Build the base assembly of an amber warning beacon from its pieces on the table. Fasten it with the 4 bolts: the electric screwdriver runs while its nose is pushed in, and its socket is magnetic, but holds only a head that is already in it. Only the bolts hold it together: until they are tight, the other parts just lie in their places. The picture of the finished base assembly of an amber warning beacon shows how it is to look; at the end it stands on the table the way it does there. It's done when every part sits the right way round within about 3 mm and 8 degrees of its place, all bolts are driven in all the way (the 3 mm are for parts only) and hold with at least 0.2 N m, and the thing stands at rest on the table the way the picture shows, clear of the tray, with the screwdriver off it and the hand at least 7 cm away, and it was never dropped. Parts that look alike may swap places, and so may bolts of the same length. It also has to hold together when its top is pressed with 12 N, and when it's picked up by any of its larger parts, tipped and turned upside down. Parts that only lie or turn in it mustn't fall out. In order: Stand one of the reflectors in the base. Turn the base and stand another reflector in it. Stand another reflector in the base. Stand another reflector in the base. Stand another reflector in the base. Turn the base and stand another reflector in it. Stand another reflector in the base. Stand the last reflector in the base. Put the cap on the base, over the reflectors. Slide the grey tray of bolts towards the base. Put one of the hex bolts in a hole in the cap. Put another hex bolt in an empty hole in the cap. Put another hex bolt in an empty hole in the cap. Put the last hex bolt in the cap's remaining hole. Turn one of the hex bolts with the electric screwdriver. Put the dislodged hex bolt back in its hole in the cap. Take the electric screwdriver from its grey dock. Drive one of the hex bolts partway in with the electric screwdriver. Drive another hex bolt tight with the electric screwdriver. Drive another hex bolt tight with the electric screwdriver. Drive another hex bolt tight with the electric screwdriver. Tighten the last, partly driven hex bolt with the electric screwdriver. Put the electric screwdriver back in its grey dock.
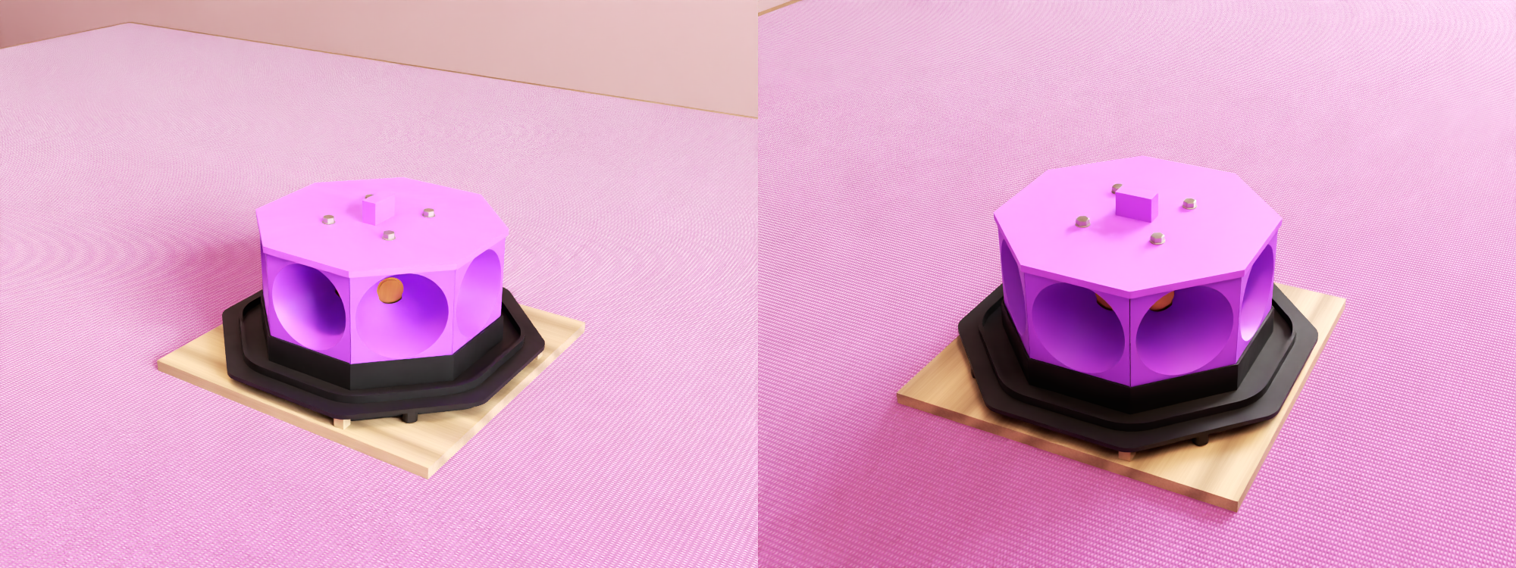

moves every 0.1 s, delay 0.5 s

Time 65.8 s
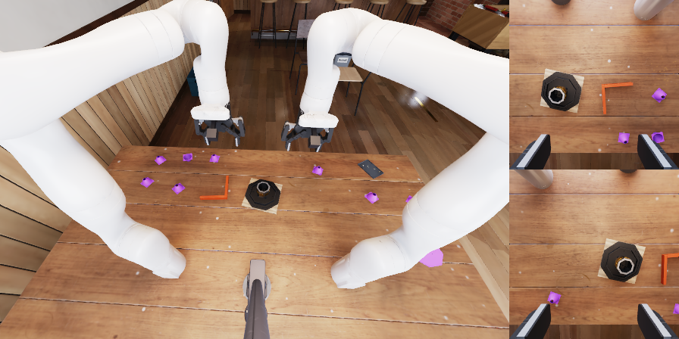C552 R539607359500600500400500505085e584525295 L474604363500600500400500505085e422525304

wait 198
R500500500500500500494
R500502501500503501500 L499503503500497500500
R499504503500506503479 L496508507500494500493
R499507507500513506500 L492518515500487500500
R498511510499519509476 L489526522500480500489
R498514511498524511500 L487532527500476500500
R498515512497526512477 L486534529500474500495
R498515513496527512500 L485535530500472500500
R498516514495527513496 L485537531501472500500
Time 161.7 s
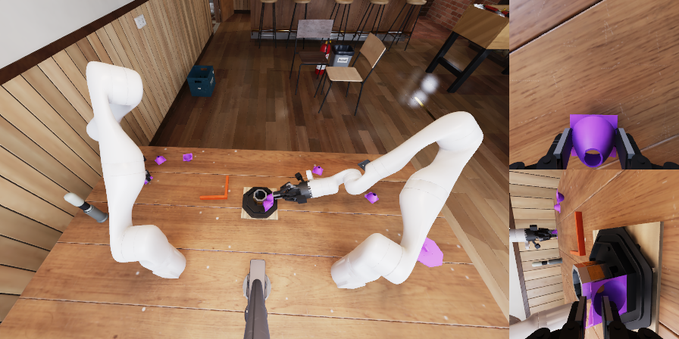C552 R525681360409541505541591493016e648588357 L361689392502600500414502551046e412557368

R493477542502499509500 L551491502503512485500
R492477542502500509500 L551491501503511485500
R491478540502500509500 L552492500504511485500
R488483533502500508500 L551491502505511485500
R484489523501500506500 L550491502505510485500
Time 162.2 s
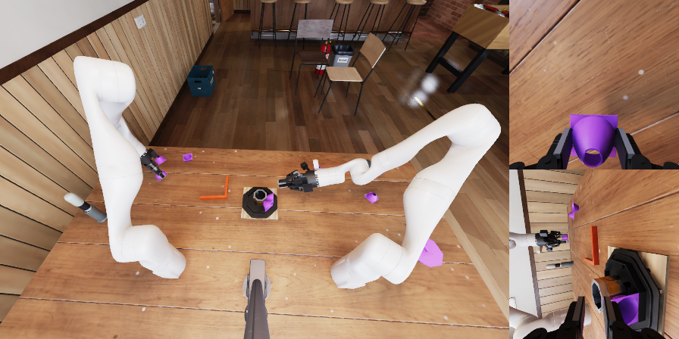C552 R530671372406533505533594495020e646579352 L385683392524597498427519566046e412551362

R481496514 L551491502505510485500
R480500507 L551492501506510485500
R484502502 L551492501507509485500
R491501500 L550491501507508485500
R496500500 L550491501507508485500
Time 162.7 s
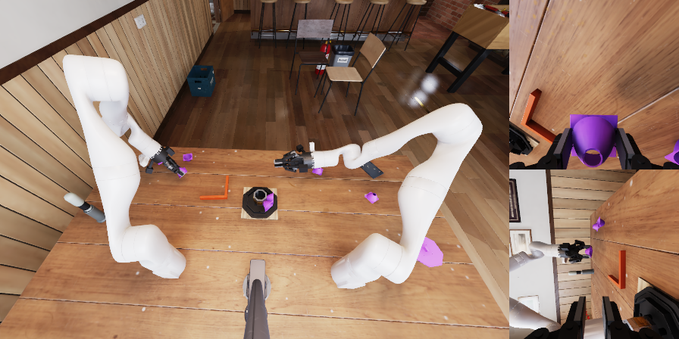C552 R525661392402519505519598498017e641582358 L412678393548588498449530581046e411549359

L550491502508508485500
L550492502508508485500
L550491501509507485500
L550492501509506484500e500514514
L550491501510506484500
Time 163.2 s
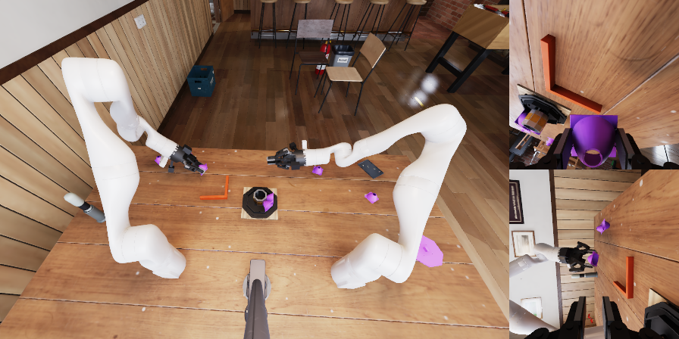C552 R518661394402517505517598498017e638585363 L439673393569573496473531591046e408550360

L551492501510506485500
L551491502510504485500
L550492502510504486500
L548493501509503487500
L543497501507502489500
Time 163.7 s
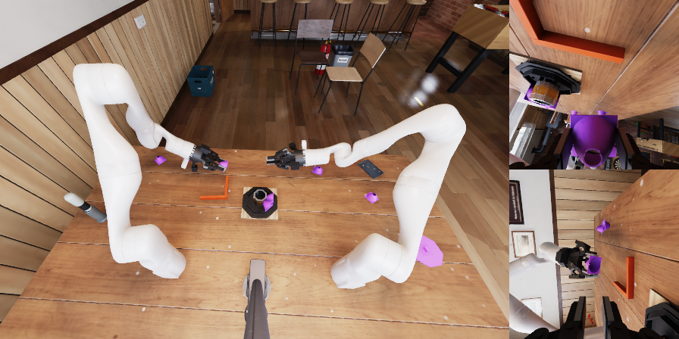C552 R517661394402517505517598498017e638585363 L465669394585552495493520598046e408555366

L536501500505501493500
L529505500
L525506499
L518505499
L511503500
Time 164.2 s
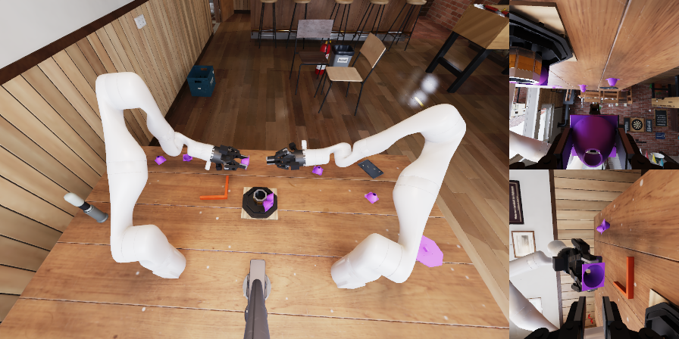C552 R517661394402518505517598498017e638585363 L491664395595530494505503600046e409564374

L504502500
hold
hold
hold
hold
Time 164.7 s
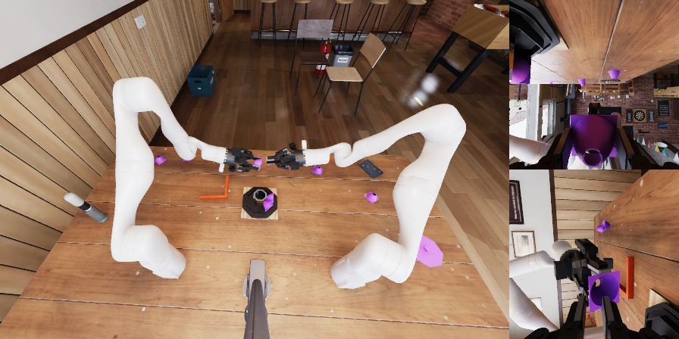C552 R517661394402517505517598498017e638585363 L504666394596526495506500600046e415570379

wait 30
R498500500501500500500
R496501500501499500500
R493501499500498501500
R491501500500498501500 L500500500500500499500
R489502500500498500500
R489502501501498500500
R490502500
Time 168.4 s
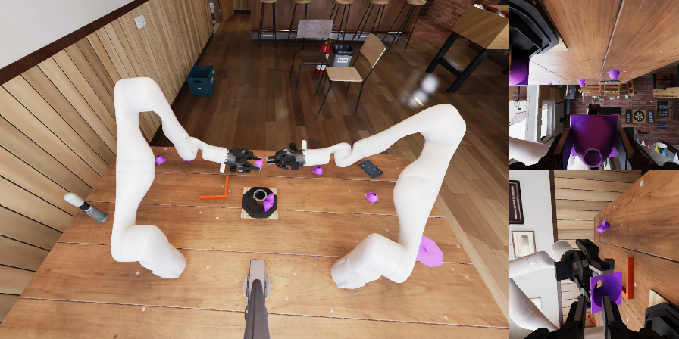C552 R517661394402517506517598499017e638585363 L505666394596527495505500600046e416570379

R491501500
R493500499
R496501499
hold
R499500500
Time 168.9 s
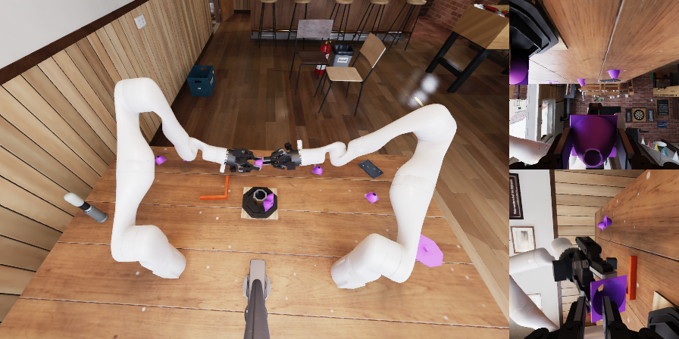C552 R512662394401517502517599500017e634587366 L505666394596526495505500600046e416571379

R500499500500500500482
R500500500
hold
hold
R500500500
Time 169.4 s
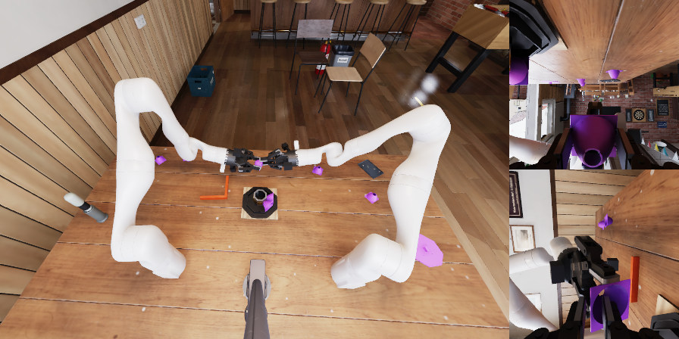C552 R509662394401516502517599500017e633589368 L505666394596526495505500600046e416571379

hold
hold
hold
hold
hold
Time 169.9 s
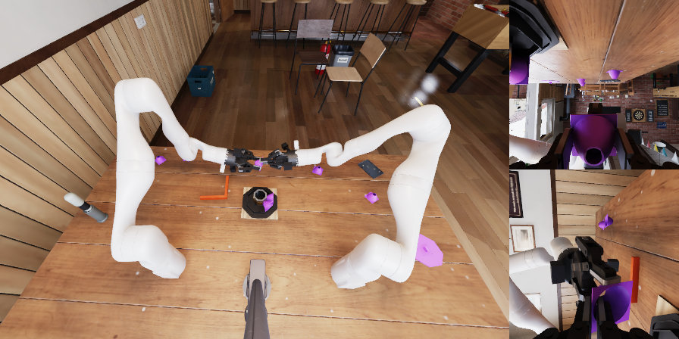C552 R509662394401516502516599501004e633589368 L505666394596526495505501600045e416571380

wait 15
L501500500501500500521
hold
L500500500
hold
hold
L497499500
L493498500
R501500500 L486496501
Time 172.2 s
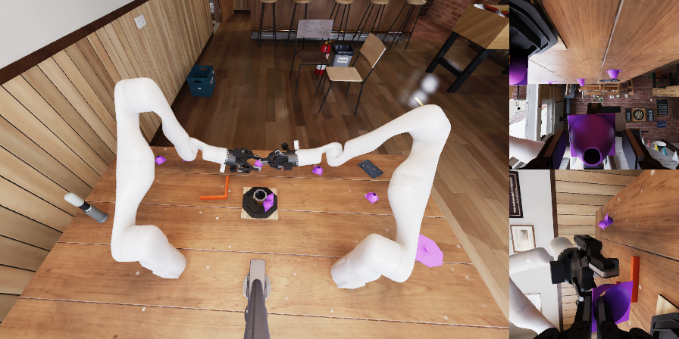C552 R509662394401516502516599500004e633589368 L505666394596526495505500600067e416571379

R502499500 L480495501500500500497
R506497499500499499500 L476494501502501500500
R509494496501495498500 L476494501507502500485
R513489492501489496500 L479493501514504499500
R514486487502482494500 L481494501520506497486
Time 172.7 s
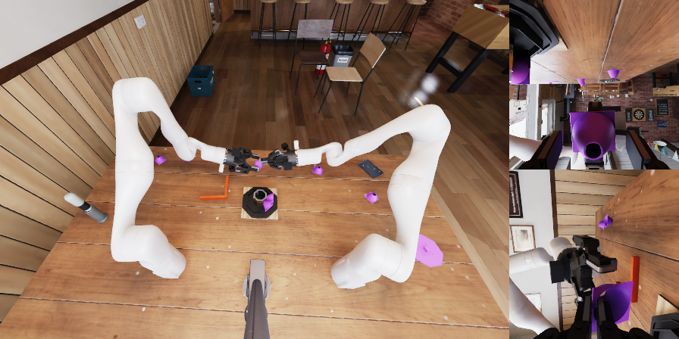C552 R509662394401516502517599500004e633589368 L503666394596526495505499600066e415570379

R515486483503476492500 L483495501525507497500e468504497
R515494481503473491500 L484496500528507497487e453507494
R515510482503473491500 L484495501529507497500e451508491
R515526482502474492500 L484495501528507497500e460508492
R514537482501476493500 L484494501528507497496e463508490
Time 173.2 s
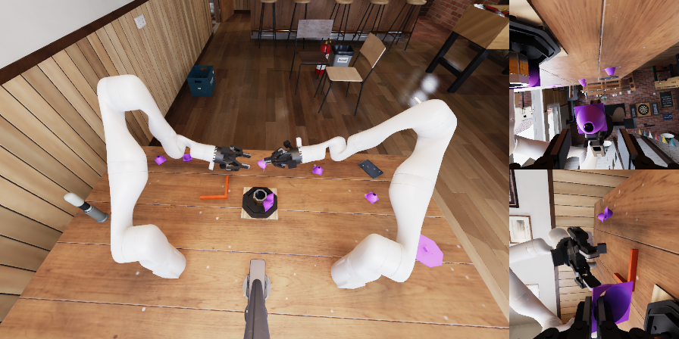C552 R514658392402520492520598504004e631583366 L491662395597526495509485598045e408567376

R510539483501479495500 L484494500528507497500
R503535484501484496500 L484495500529506497500
R496529485500490497500 L485494500529506496500
R491523487 L484495501529506497500
R490517490 L485495501528506497500
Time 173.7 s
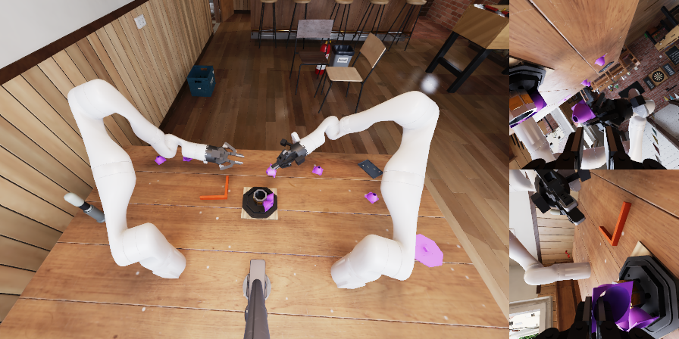C552 R522662383419535453529594520004e616578370 L483660395597523495518438576018e387570373

R492511492 L485496501527505497500
R495506496501500500500 L487496500524505497500
L491497501517504498500
L495498500510502499500
L498499499504501499500
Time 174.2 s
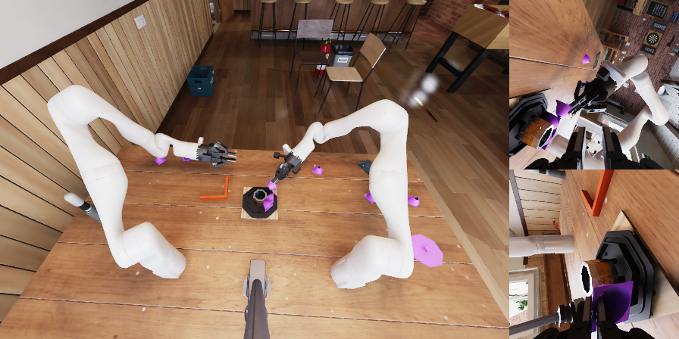C552 R522677376432539438529592526004e607590378 L475657396598520495520409537018e375573369

hold
hold
R500500500
hold
hold
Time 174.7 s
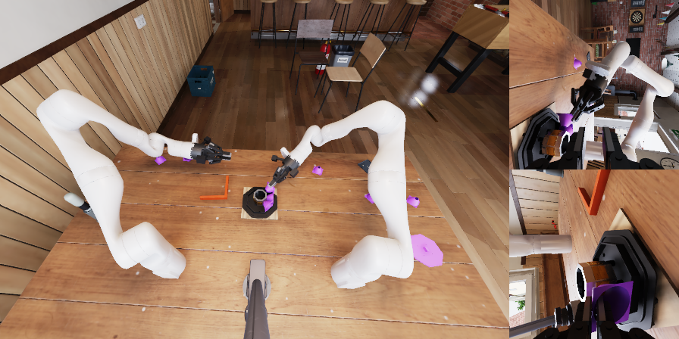C552 R520680373432539438529592527004e606591379 L469656396598518495518402499018e368575366

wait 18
R500500500500499500500
R500501498501497502500
R499502496502496503500
R498503495
R497503496500499501500
R498503497
R498502498
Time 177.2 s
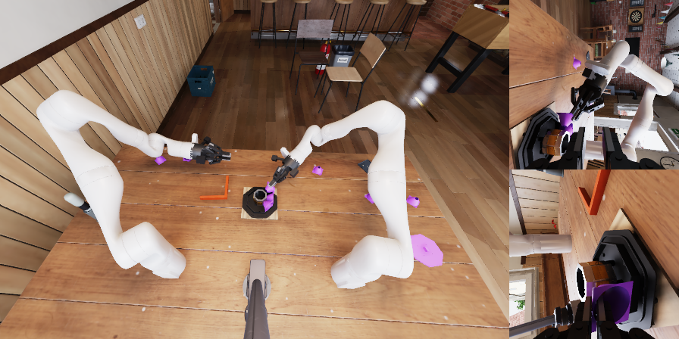C552 R520680373432539438529592527004e605591379 L469656396598517495517402499018e368575366

hold
R499501499
R499501499
hold
R499500499
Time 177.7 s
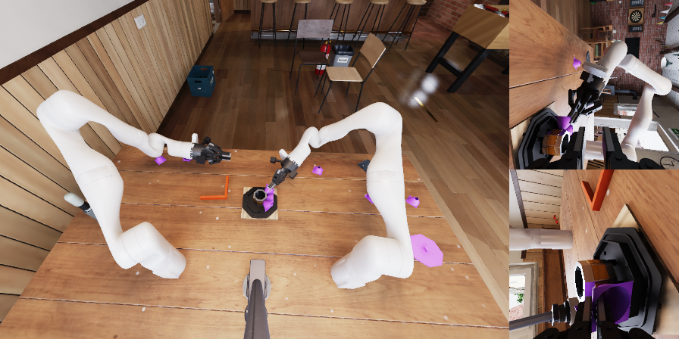C552 R519682371433538436525592529004e605593380 L469656396598517495517402499018e368575365

hold
R499501500
hold
R500502500
hold
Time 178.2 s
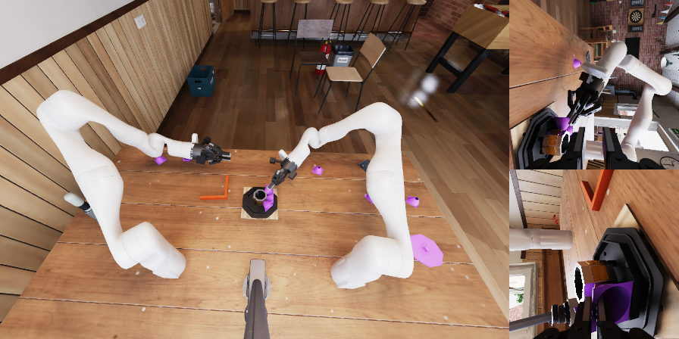C552 R518682371433538436525592529004e605593380 L469656396598517495517402499018e368575365

R500501500501500499500
hold
R499500499502500498500
hold
hold
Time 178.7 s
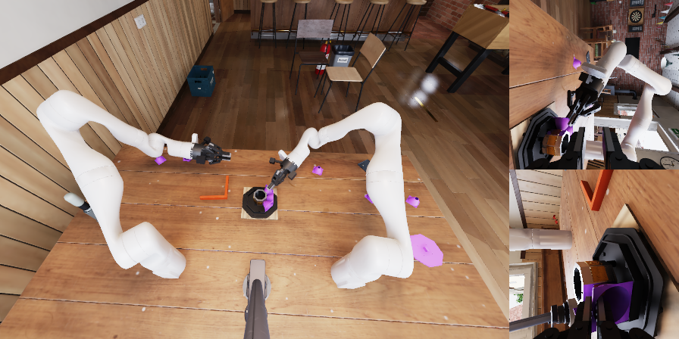C552 R518683371433538436525592529004e604594380 L469656396598517495517402499018e368575365

hold
hold
hold
hold
hold
